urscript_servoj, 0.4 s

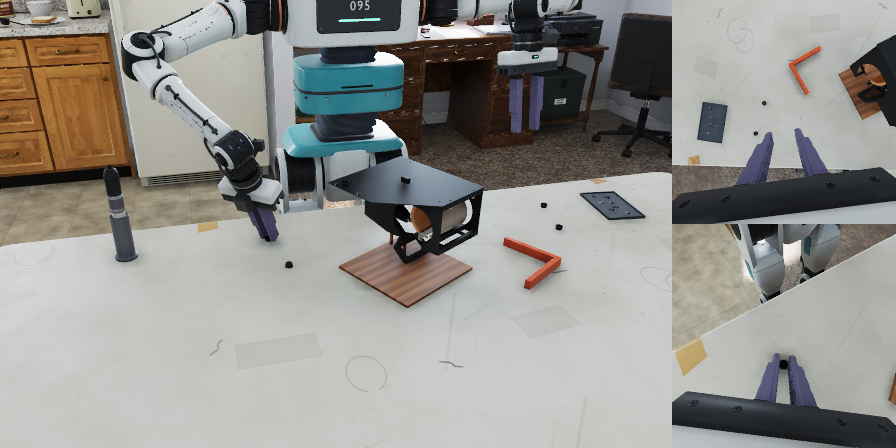R joints 72 57 -104 94 102 -68 -110, 357 -264 18, -31 25 -92, 63 78 0, 16. L joints 106 78 -100 128 -93 87 -120, 382 331 236, 17 3 -98, 18 -98 0, 40. Torso joints 396. Base. Camera 1528 -378 659, -86 20 -47, 23 97 0
servoj([1.2633, 0.9867, -1.8176, 1.6395, 1.7772, -1.1915, -1.9142]) # right
rq_move(224) # right
servoj([1.8440, 1.3641, -1.7506, 2.2414, -1.6226, 1.5201, -2.0895]) # left
rq_move(176) # left
set_torso([0.396])
set_base([0.000, 0.000, 0.0000])

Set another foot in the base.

servoj([1.3190, 1.0133, -1.8263, 1.6870, 1.7946, -1.2235, -1.8908]) # right
rq_move(233) # right
servoj([1.8427, 1.3649, -1.7515, 2.2417, -1.6241, 1.5183, -2.0897]) # left
